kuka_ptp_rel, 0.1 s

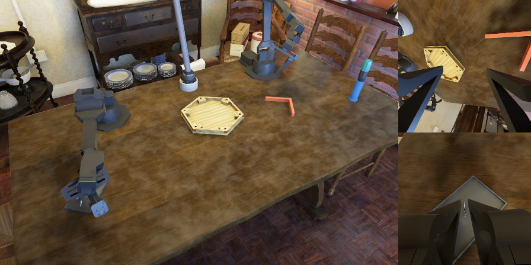R joints -16 54 46 -19 116 151, 479 -654 809, -64 -11 -76, -17 99 0, 11. L joints 13 -17 120 33 74 -40, 308 303 954, -2 -53 -85, 70 59 -39, 66. Camera 1238 -594 1619, -66 35 -66, 47 88 0

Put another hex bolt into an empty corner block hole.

R: PTP_REL {A1 0.00, A2 0.01, A3 0.08, A4 0.00, A5 -0.05, A6 0.03}
R: GRIP(10.8)
